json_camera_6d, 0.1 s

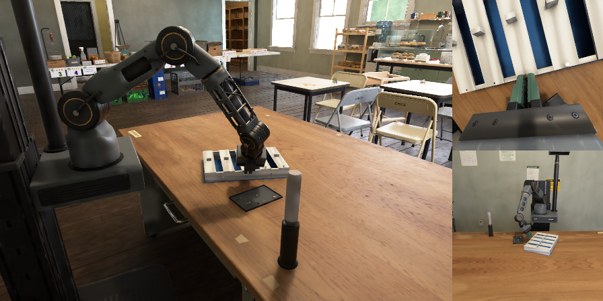R 78 62 1051, -4 57 82, 100 4 2, 6. Base. Camera 514, -2 -92 -38
{"arm": {"position": [0.078, 0.062, 1.051], "rotation": [0.021, -0.824, 0.566, 0.999, 0.043, 0.025], "gripper": 0.006}, "base": [0.000, 0.000, 0.000]}

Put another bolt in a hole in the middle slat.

{"arm": {"position": [0.078, 0.063, 1.051], "rotation": [0.022, -0.826, 0.564, 0.999, 0.043, 0.024], "gripper": 0.000}, "base": [0.000, 0.000, 0.000]}
